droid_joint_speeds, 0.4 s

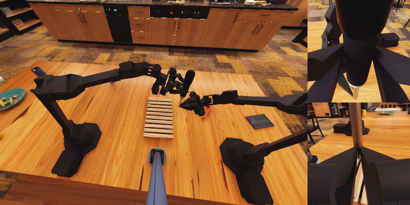R joints 35 5 131 100 72 44, 245 -106 186, -27 96 -11, 96 27 0, 1. L joints 60 16 76 66 44 106, 240 -100 327, -20 -93 -31, -98 21 -1, 29. Camera -87 8 659, 58 6 -81, 11 -99 0

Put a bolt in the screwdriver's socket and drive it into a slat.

[0.00, -0.01, 0.01, 0.00, 0.00, 0.00, 0.77, 0.00, 0.00, 0.00, 0.01, 0.00, -0.01, 0.63]
